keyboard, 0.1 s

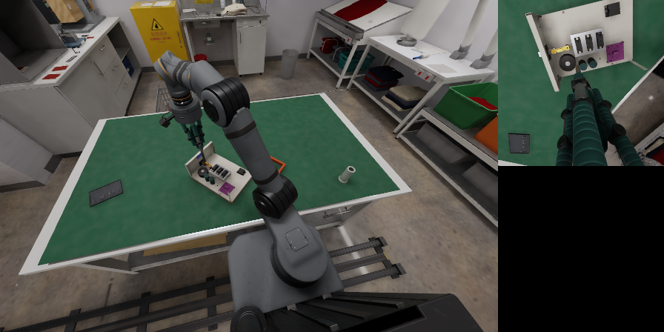R -217 516 510, 2 100 -1, 100 -2 -5, 30. Base. Camera 772, 0 80 60, 100 0 0

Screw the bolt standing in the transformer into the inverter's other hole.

> a8 f13 x30
